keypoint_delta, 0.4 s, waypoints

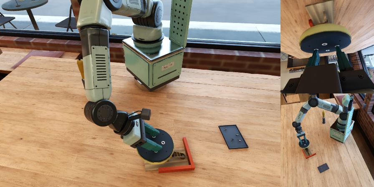R 31 528 348, 70 71 5, -7 0 100, 48. Camera 667, -3 67 74, 100 4 0

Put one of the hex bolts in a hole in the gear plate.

R500488500
